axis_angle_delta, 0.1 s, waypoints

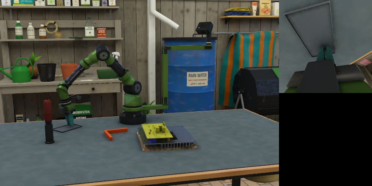R 24 -379 22, -13 16 -98, -76 -65 0, 8. Camera 1863 -316 510, -97 19 -17, 19 98 -1

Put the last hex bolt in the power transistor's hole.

position: 0.1 -0.1 0.1; rotation: 0.00 0.00 1.00 9.5; gripper: 0.0
